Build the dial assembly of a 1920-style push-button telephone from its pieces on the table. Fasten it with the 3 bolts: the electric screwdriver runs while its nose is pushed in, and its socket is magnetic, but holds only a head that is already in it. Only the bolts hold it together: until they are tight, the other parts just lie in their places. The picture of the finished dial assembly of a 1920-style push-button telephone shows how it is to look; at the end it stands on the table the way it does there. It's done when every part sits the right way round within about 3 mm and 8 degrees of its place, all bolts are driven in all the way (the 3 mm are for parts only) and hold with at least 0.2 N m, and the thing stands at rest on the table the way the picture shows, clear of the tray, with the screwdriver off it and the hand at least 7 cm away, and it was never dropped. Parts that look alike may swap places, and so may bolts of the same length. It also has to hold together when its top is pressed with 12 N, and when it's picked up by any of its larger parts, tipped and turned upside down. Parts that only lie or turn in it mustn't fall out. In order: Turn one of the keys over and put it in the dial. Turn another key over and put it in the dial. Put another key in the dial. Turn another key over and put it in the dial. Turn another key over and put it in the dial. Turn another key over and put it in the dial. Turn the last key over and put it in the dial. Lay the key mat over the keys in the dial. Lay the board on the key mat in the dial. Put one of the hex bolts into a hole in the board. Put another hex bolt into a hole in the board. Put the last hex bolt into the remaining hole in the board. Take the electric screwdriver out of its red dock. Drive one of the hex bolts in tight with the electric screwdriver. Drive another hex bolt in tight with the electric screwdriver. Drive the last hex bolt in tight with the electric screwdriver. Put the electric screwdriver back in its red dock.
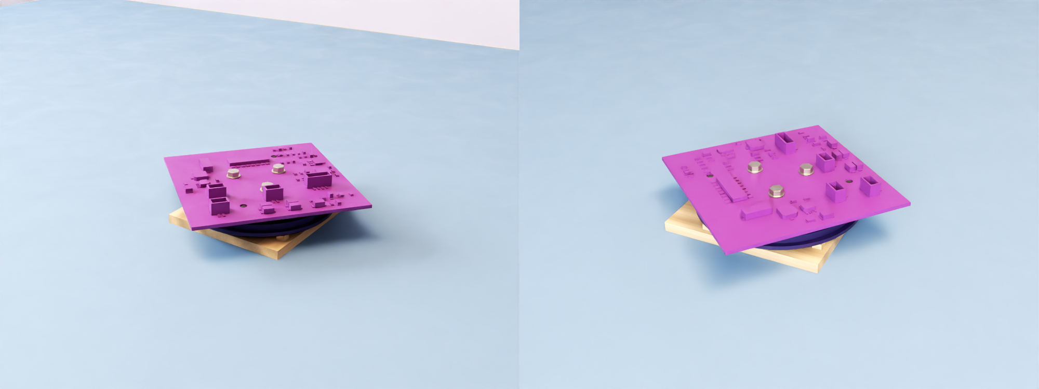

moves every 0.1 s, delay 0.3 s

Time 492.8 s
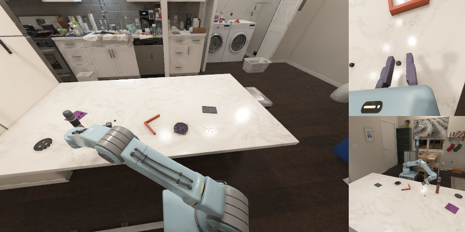C544 R416647352561557555568500426027e455586296

hold
hold
hold
hold
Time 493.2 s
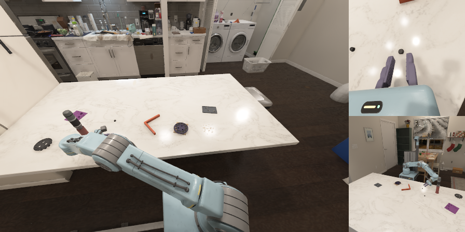C544 R412651351558556559571500430027e453591294

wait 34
R502502503
R505506509
R507510515
R508513515
R507514513
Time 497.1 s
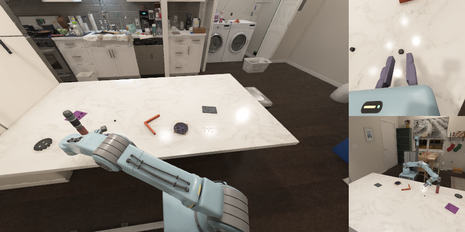C544 R413652352558556559571500430027e453591296

R504512506
R501509501
R501504500
R501501500500499500500
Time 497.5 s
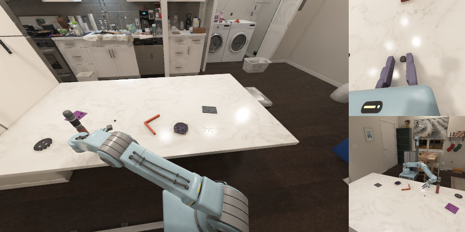C544 R416658358558556559571500430027e454594299

hold
R500501500500500500483
hold
hold
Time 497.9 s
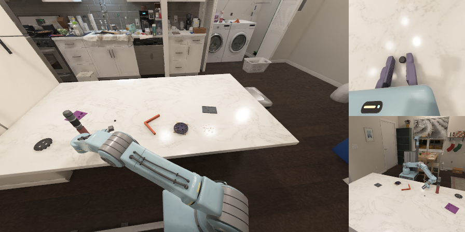C544 R416659358558556560572500431027e454593299

hold
hold
hold
hold
